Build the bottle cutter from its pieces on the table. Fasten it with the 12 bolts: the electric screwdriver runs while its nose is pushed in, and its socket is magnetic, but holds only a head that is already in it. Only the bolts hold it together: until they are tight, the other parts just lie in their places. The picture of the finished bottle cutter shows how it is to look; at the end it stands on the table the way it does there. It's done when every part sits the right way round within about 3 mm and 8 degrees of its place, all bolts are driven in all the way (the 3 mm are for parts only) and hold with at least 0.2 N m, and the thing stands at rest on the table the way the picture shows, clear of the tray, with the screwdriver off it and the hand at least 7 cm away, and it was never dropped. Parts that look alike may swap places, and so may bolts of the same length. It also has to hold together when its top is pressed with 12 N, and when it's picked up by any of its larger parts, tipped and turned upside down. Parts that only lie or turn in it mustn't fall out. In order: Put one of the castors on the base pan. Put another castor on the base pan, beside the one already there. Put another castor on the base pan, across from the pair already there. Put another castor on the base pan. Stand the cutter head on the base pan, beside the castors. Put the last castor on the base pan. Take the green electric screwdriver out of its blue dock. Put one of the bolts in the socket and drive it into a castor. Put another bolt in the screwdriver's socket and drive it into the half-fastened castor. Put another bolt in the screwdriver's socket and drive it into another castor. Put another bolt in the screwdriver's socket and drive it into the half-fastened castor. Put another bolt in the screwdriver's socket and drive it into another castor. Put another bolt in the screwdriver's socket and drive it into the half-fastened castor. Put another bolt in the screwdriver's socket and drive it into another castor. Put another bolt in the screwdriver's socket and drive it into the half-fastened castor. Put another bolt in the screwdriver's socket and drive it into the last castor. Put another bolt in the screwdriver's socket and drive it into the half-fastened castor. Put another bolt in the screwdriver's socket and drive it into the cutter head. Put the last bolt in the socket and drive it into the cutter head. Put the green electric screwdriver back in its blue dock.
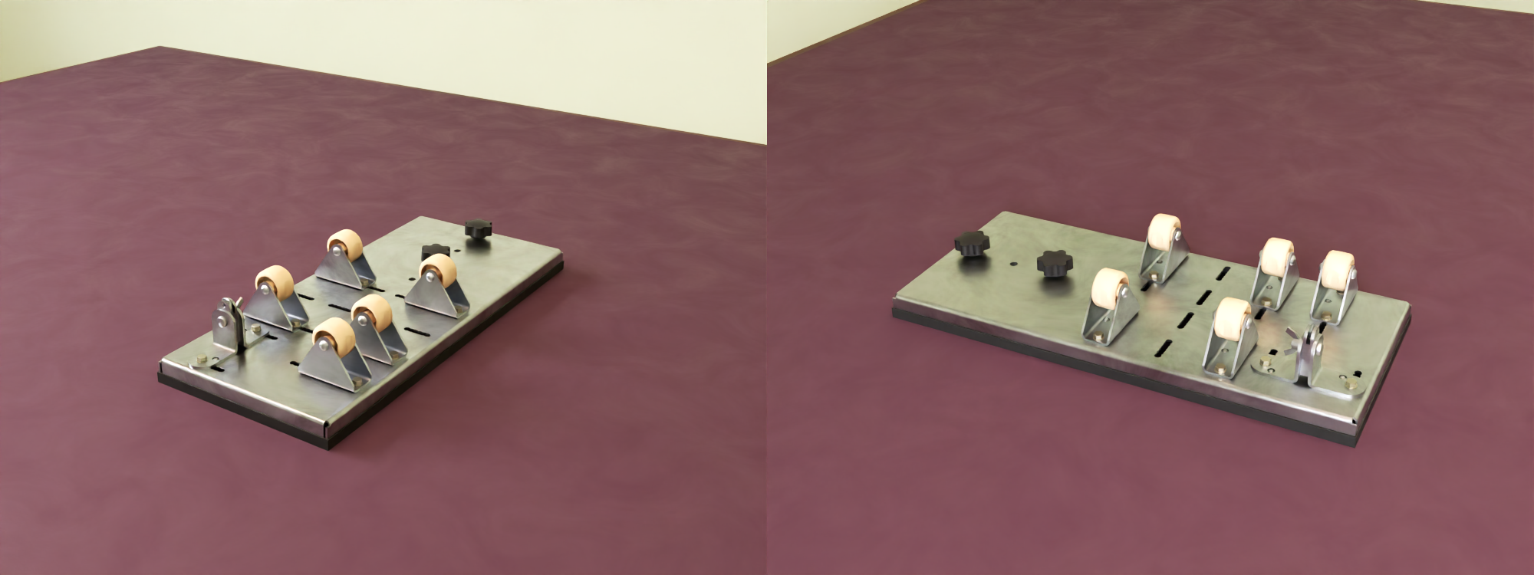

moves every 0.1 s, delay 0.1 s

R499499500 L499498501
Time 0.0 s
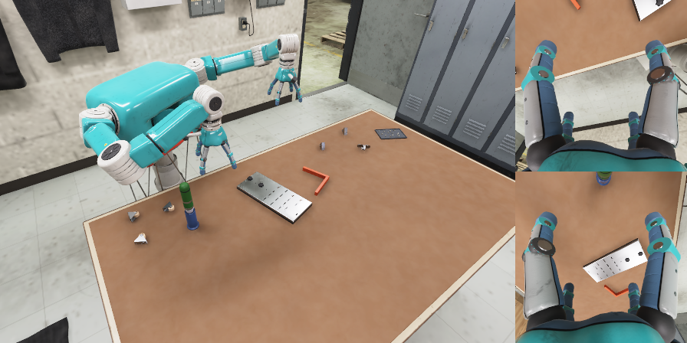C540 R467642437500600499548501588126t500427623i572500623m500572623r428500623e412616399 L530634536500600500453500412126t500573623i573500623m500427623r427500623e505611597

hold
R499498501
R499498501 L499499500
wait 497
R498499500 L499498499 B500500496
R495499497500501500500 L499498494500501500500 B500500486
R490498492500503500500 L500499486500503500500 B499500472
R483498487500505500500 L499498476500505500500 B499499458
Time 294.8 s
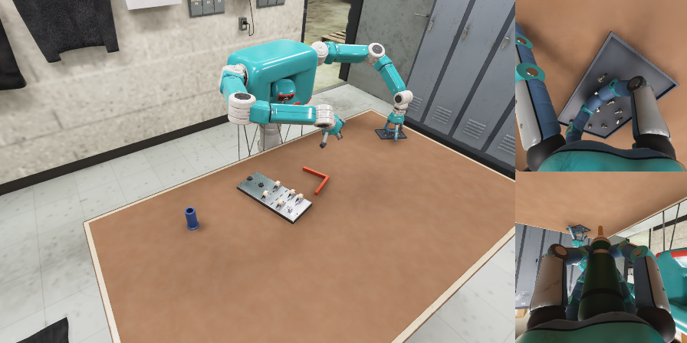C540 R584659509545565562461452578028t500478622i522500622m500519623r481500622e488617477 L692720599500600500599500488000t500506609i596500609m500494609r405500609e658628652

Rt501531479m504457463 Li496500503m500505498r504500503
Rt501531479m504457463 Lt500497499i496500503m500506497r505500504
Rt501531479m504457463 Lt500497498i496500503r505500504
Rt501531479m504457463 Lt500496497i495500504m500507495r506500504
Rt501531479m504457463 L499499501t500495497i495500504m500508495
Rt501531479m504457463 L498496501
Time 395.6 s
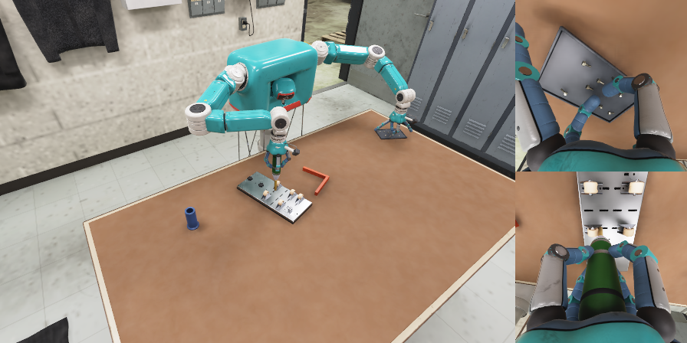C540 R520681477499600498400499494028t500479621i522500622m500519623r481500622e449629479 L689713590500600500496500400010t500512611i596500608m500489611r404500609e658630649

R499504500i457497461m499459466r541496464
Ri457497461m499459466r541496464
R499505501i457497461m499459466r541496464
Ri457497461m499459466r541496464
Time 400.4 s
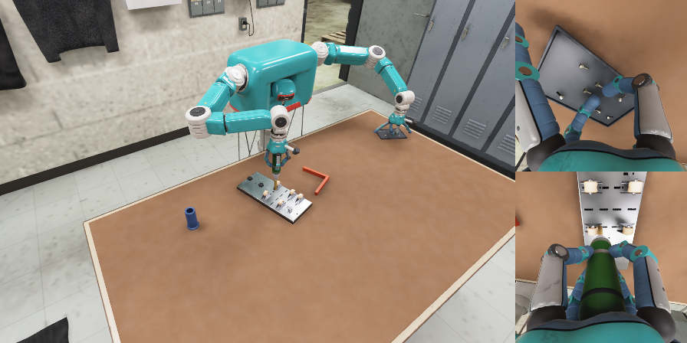C540 R520678477498600499400498494028t500479621i522500622m500519623r481500622e449631479 L689716590500600500498500400010t500512611i596500608m500489611r404500609e658631648

R499476501 L500506501
R499482500 L499504500
R500487500 L499501501m500501500
R500490500 L499501501t500496500m500505500
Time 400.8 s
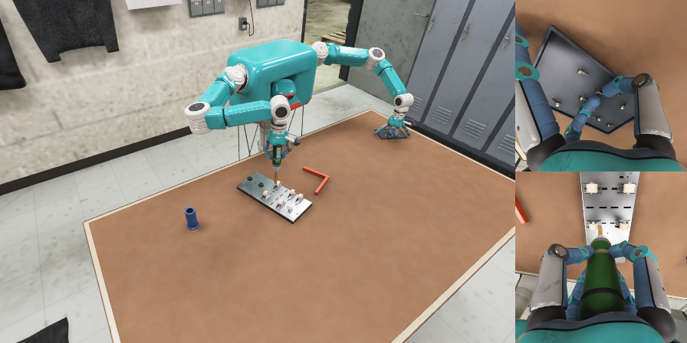C540 R520669477499600498400499494028t500479621i522500622m500519623r481500622e450627478 L689719590500600500499500400009t500511611i596500608m500489611r404500609e658633647

R500493501
R499495501 Lt500496501
R500496501 Lt500496501m500504501
Lt500496501m500504501
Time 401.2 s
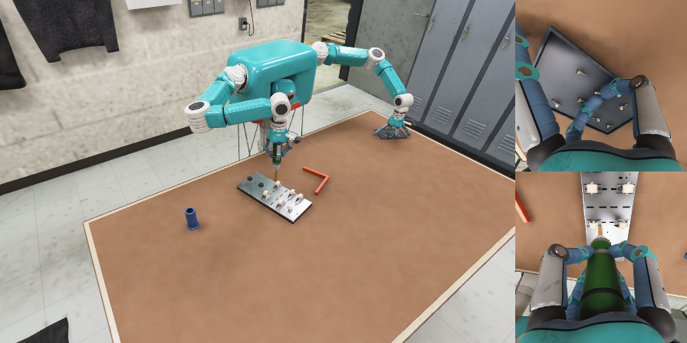C540 R520667477499600498400499494028t500479621i522500622m500519623r481500622e450626478 L689719590500600500499500400001t500508610i596500608m500493610r404500609e658633647

Lt500500499m500501500
Lt500498497i498500502m500504496r502500502
Li497500503r503500503
Lt500496498i496500504m500505497r504500504
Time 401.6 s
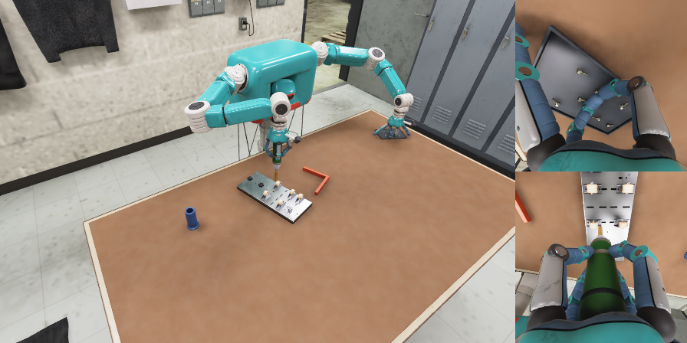C540 R520667476499600498400499494028t500479621i522500622m500519623r481500622e450626478 L689719590500600500499500400000t500506610i596500608m500495610r404500609e658633647

Li495500504r505500504
Li495500504m500506497r505500504
Lt500496498i495500503m500507496
Lt500495497i495500504m500508495r505500504
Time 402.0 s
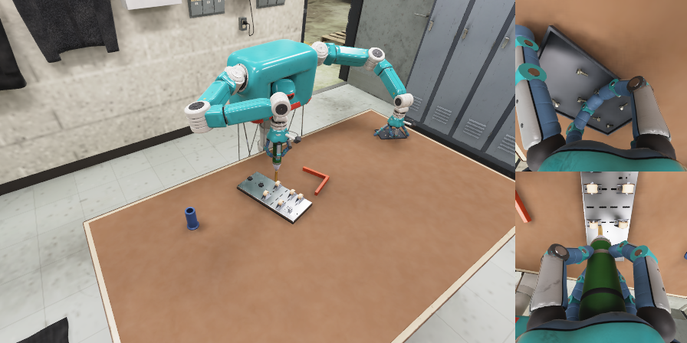C540 R520667476499600498400499494028t500479621i522500622m500519623r481500622e450626478 L689719590500600500499500400000t500506610i590500614m500495610r410500614e658633647

Li494500504m500509494r506500504
L500498502t500494496
L500495502m500509493r504500503
L500491501i494500504r505500503
L499486501i494500503r505500503
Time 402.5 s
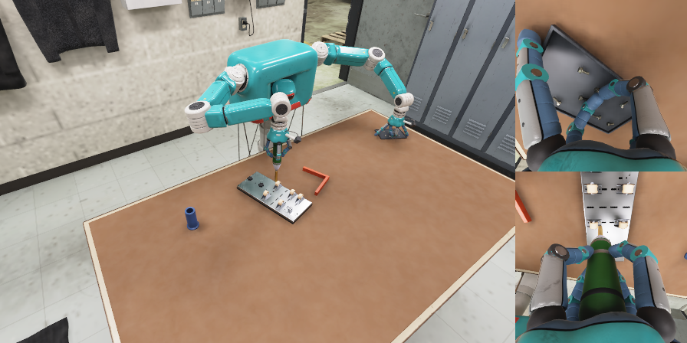C540 R521667476499600498400499494028t500479621i522500622m500519623r481500622e450626478 L689718590500600500499500400000t500506611i586500617m500495611r414500617e658632648

L499484500i494500503r502500501
L499486500r503500502
L500490501i495500502r503500502
L500493501
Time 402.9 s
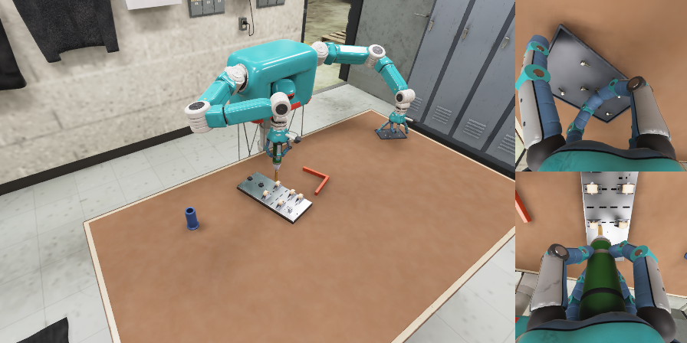C540 R521667476499600498400499494028t500479621i522500622m500519623r481500622e450626478 L689713590500600500499500400000t500506611i579500620m500495611r418500619e658630649

Lr501500500
Li498500501r499500499
Lr499500499
Lr502500501
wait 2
Lr502500501
hold
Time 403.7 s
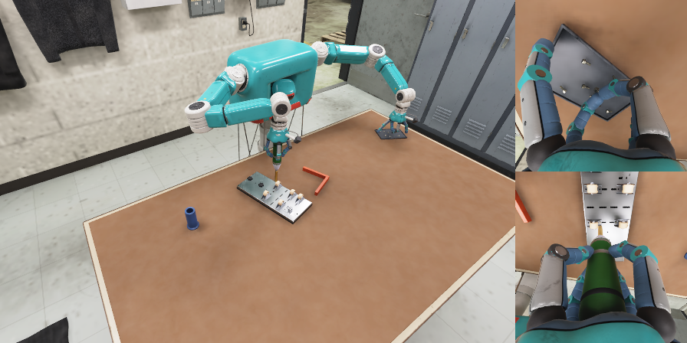C540 R521667476499600498400499494028t500479621i522500622m500519623r481500622e450626478 L689712590500600500499500400000t500506611i575500622m500495611r422500621e658629649

hold
Lr501500500
hold
L499498500r501500500
R499490501502503499500 L493496497498506501500r501500501
R500482501504507497500 L485495493496514502500
R505477503507513495500r541499464 L474494489494523503500
R513477507510517495500r541499464 L465493484492530503500
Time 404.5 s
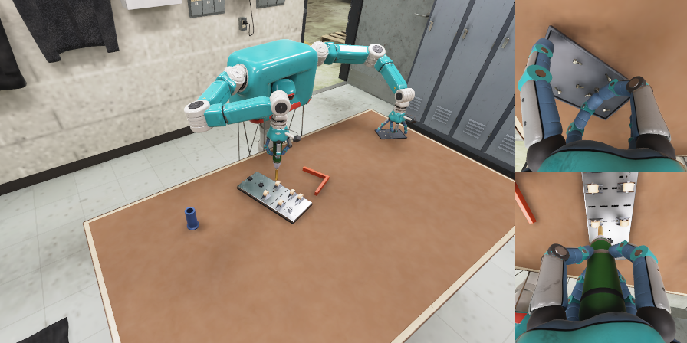C540 R521664477500600501400501499028t500479621i522500622m500519623r481500622e450625478 L686712588498600497489497401000t500506611i575500622m500495611r424500622e658629650

R524484512512520495500r541499464 L459492480490535503500r499500499
R534493517513522495500i457499464r541499464 L456492478488538502500
R540497520515523495500i457499464r541499464 L455492478486539501500
R541497521516522496500i457499464r541499464 L455492479485539500500r501500500
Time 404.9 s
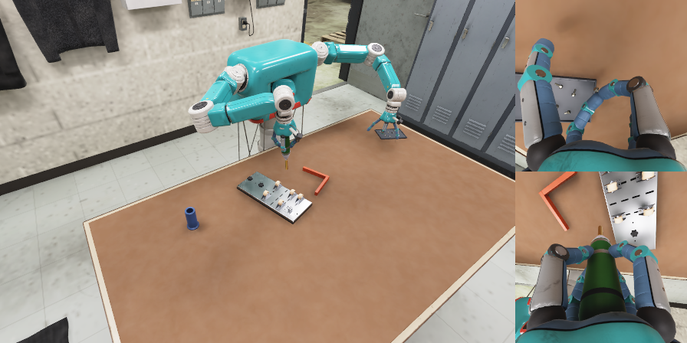C540 R531658481511598517404506528028t500479621i522500622m500519623r481500622e456626477 L669709579490598486443483420000t500506611i575500622m500495611r424500622e658628652

R541497521516521498500i457499464r541499464 L455491479485538499500
R541497522517521499500i457499464r541499464 L455491478484537497500
R541497521518521499500i457499464r541499464 L455491478483537496500e500504494
R540497521518521500500i457499464r541499464 L454492478482536495500
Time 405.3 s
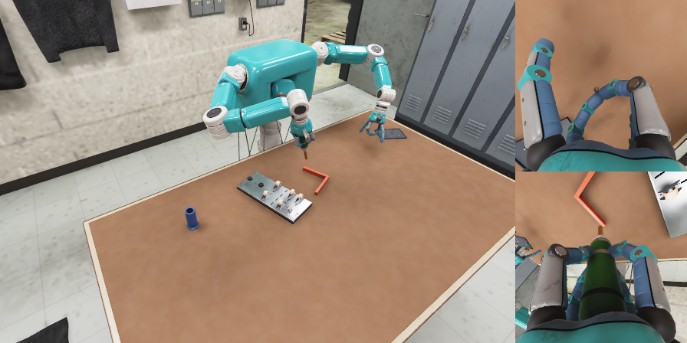C540 R549658491523591535419498558028t500479621i522500622m500519623r481500622e468631476 L649706569480594472409472469000t500506611i575500622m500495611r425500622e658630652

R540498521519520501500i457499464r541499464 L455491478481536493500
R539499521519519502500i457499464r541499464 L455492479480535492500
R538498520519517503500i457499464r541499464 L456491478479533491500
R535497519518516503500i457499464r541499464 L457492479479532491500m500510492
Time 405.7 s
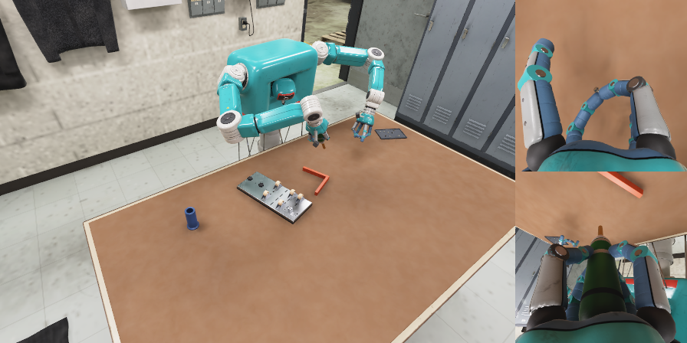C540 R567658500534579550440478576028t500479622i522500622m500519623r481500622e480636477 L629703559471587460406481528000t500506611i575500622m500495611r425500622e658634649

R529497515515513503500i457499464r541499464 L463493483482527491500
R522498511512509503500i457499464r541499464 L471495487485520492500
R514498508508506502500i457499464r541499464 L479496491489514495500
R509497506505504501500i457499464r541499464 L487496494493509497500
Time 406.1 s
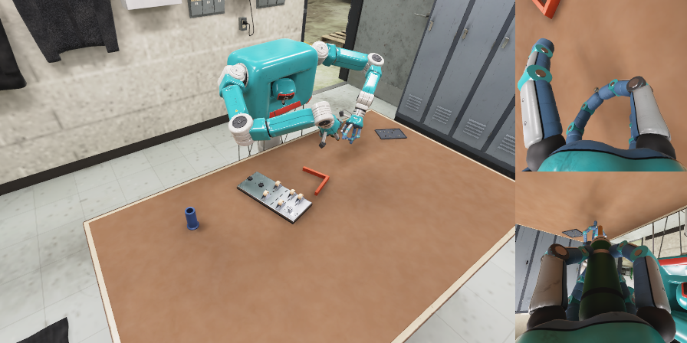C540 R581658507541568560456456579028t500479622i522500622m500519623r481500622e489640479 L613700551464579450424506565000t500506611i575500622m500495611r425500622e657639643

R505497504503502500500i457499464r541499464 L492497497496505498500
R503498503502501500500i457499464r541499464 L495498498498503498500
R501498502501501500500i457499464r541499464
Ri457499464r541499464 L499498500499500500500
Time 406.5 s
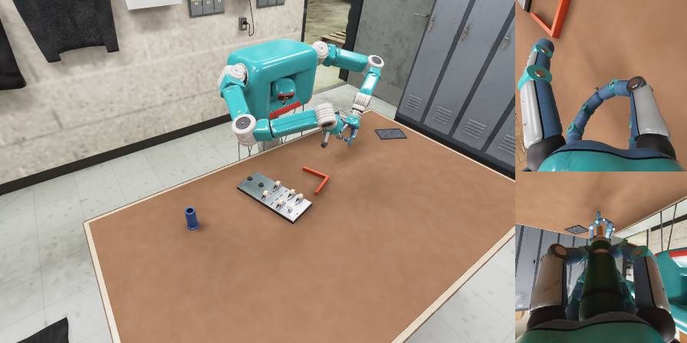C540 R584658508543565563460451578028t500479622i522500622m500519623r481500622e491641480 L609700549462577448431514571000t500506611i575500622m500495611r425500622e657641641

Ri457499464r541499464
Ri457499464r541499464 L500498501500500500500
Ri457499464r541499464
Ri457499464r541499464
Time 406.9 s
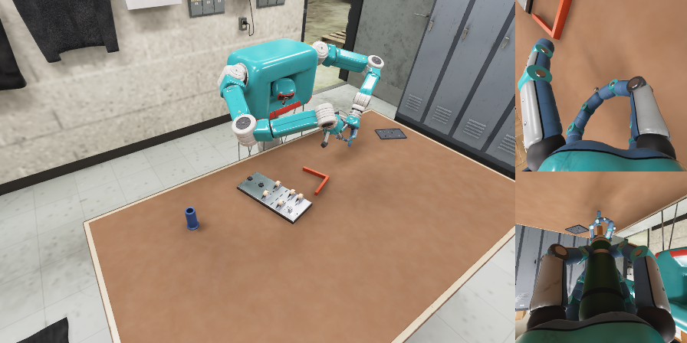C540 R584658509543565563461451578028t500479622i522500622m500519623r481500622e491641480 L609700549462576448431514571000t500506611i575500622m500495611r425500622e657641641

Ri457499464r541499464 L499498501
Ri457499464r541499464
Ri457499464r541499464
Ri457499464r541499464
Ri457499464r541499464
Ri457499464r541499464
Ri457499464r541499464
Ri457499464r541499464
Ri457499464r541499464
Ri457499463r541499464
Ri457499463r541499464
Ri457499464r541499464
R499497500500499499500i457499464r541499464 L498495498
R499497500499498498500i457499464r541499464 L495490491e501495489
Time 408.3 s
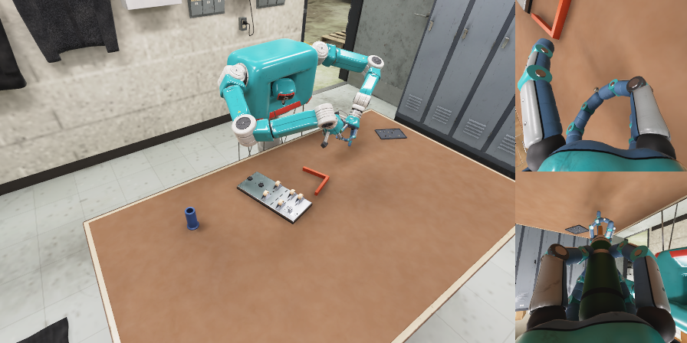C540 R584658509543565563461451578028t500479622i522500622m500519623r481500622e491641480 L609700549462576448431514571000t500506611i575500622m500495611r425500622e657641641

R499498500498497496500i457499463r541499464 L492484483
R499498501497495495500i457499463r541499464 L490480478
R499498501497495495500i457499463r541499464 L489478477
R499497501497496496500i457499463r541499464 L489479479
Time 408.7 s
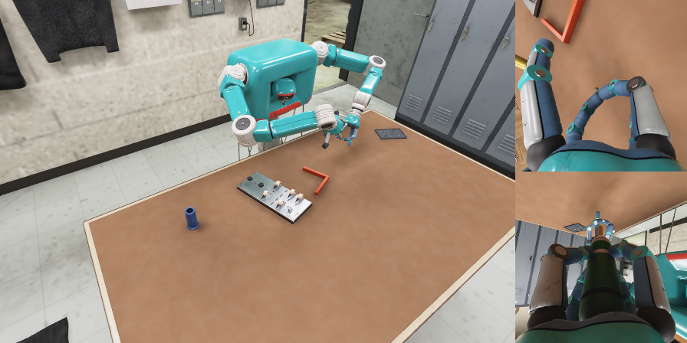C540 R584658508543565563454455577028t500479622i522500622m500519623r481500622e491642480 L606694542462577448431514571000t500506611i575500622m500495611r425500622e657639634

R499497501498497497500i457499463r541499464 L491482482
R499497501499498498500i457499463r541499464 L494487487
R499498501499499498500i457499463r541499464 L495491492
Ri457499463r541499464 L497495496t500495496
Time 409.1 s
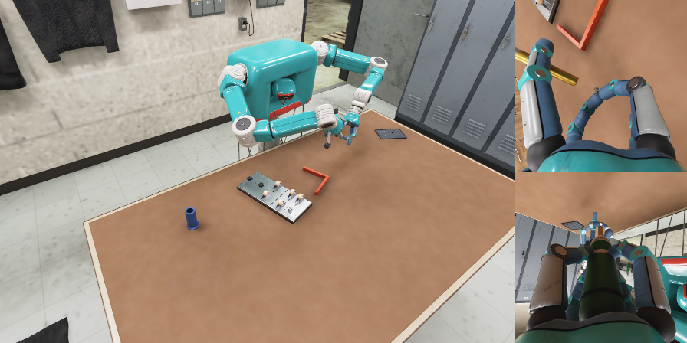C540 R584658509543565563449460576028t500479622i522500622m500519623r481500622e491642480 L603687534462577448431514571000t500506611i575500622m500495611r425500622e656638626

Ri457499463r541499464
R499497500i457499463r541499464 L499498500
Ri457499463r541499464
Ri457499463r541499464 L499498501
Ri457499463r541499464
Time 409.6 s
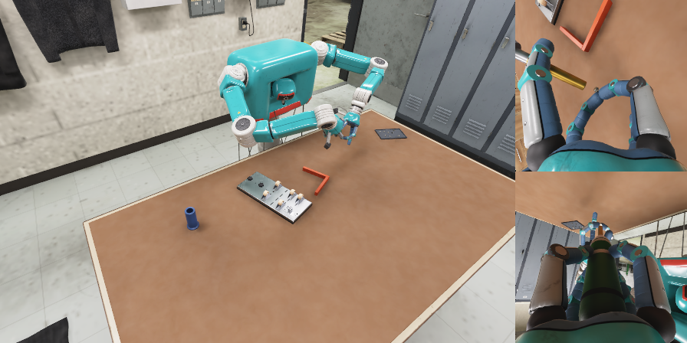C540 R584658508543565563448461576028t500479622i522500622m500519623r481500622e491643480 L602686533462577448431514571000t500506611i575500622m500495611r425500622e656637624

Ri457499463r541499464
Ri457499463r541499464
Ri457499463r541499464
Ri457499463r541499464
Ri457499463r541499464
Ri457499463r541499464
Ri457499463r541499464
Ri457499463r541499464
Ri457499463r541499464
Ri457499463r541499464
Ri457499463r541499464
Ri457499463r541499464
Ri457499463r541499464
Ri457499463r541499464
Ri457499463r541499464
Ri457499463r541498464
Ri457498463r541498464
Ri457498463m501457462r541498464
Ri457498463m501457462r541498464 L499498500
Ri457498463r541498464 L498495499
Ri457498463r541498464 L497493497
Ri457498463r541498464 L497493497
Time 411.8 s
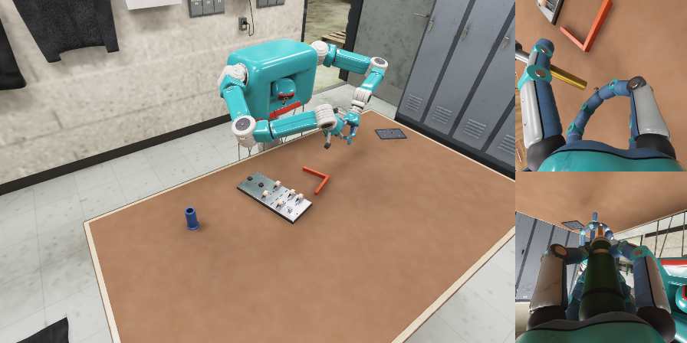C540 R584658508543565563448461576028t500479622i522500622m500519623r481500622e491643480 L602686532462577448431514571000t500506611i575500622m500495611r425500622e656637624

Ri457498463r541498464 L498494499
Ri457498463m501457462r541498464 L499495500
Ri457498463m501457462r541498464 L499497500
Ri457498463m501457462r541498464 L499497500
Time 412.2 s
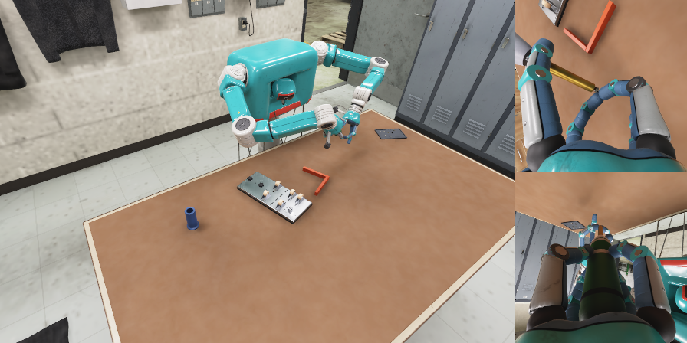C540 R584658508543565563448461576028t500479622i522500622m500519623r481500622e491643480 L601684531462577448431514571000t500506611i575500622m500495611r425500622e655636623

Ri457498463m501457462r541498464 L499497500
Ri457498463m501457462r541498464
Ri457498463m501457462r541498464 L499498499
Ri457498463m501457462r541498464
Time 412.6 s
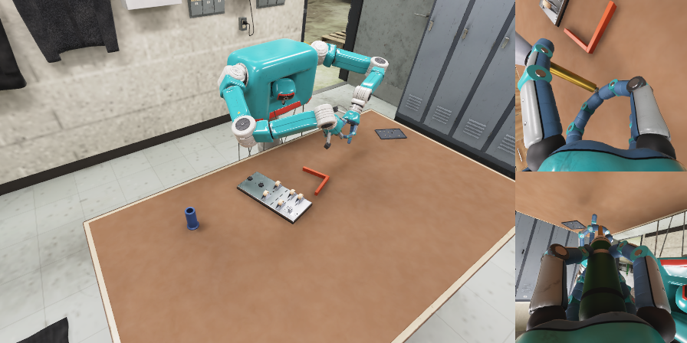C540 R584658508544564563448461576028t500479621i522500622m500519623r481500622e491642480 L601683531462577448431514571000t500506611i575500622m500495611r425500622e655636622

Ri457498463m501457462r541498464
Ri457498463m501457462r541498464 L500498500
Ri457498463m501457462r541498464
R499498501i457498463m501457462r541498464
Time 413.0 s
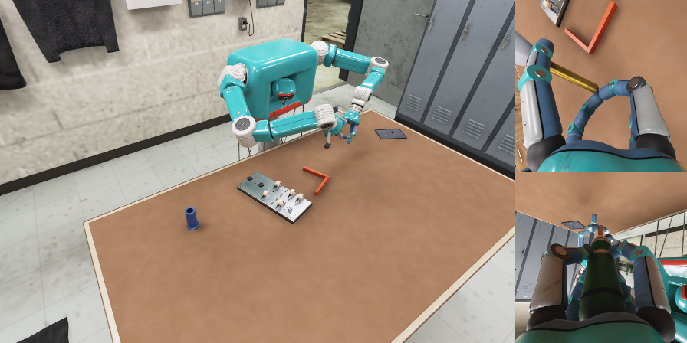C540 R584658508544564563448461576028t500479622i522500622m500519623r481500622e491643480 L601683531462577448431514571000t500506611i575500622m500495611r425500622e655636622

Ri457498463m501457462r541498464
Ri457498463m501457462r541498464
Ri457498463m501457462r541498464
Ri457498463m501457462r541498464
Ri457498463m501457462r541498464
Ri457498463m501457462r541498464
Ri457498463m501457462r541498464
Ri457498463m501457462r541498464
Ri457498463m501457462r541498464
Ri457498463m501457462r541498464
Ri457498463m501457462r541498464
Ri457498463m501457462r541498464
Ri457498463m501457462r541498464
Ri457498463m501457462r541498464
Ri457498463m501457462r541498464
Ri457498463m501457462r541498464
Ri457498463m501457462r541498464
Ri457498463m501457462r541498464
Ri457498463m501457462r541498464
Ri457498463m501457462r541498464
Ri457498463m501457462r541498464
Ri457498463m501457462r541498464
Ri457498463m501457462r541498464
Ri457498463m501457462r541498464
Ri457498463m501457462r541498464
Ri457498463m501457462r541498464
Ri457498463m501457462r541498464
Ri457498463m501457462r541498464
Ri457498463m501457462r541498464 Lt500495497
Ri457498462m501457462r541498464
Ri457498462m501457462r541498464 Lm500510491
Ri457498462m501457462r541498464
Ri457498462m501457462r541498464 Lt500495496
Ri457498462m501457462r541498464
Ri457498462m501457462r541498464
Ri457498462m501457462r541498464
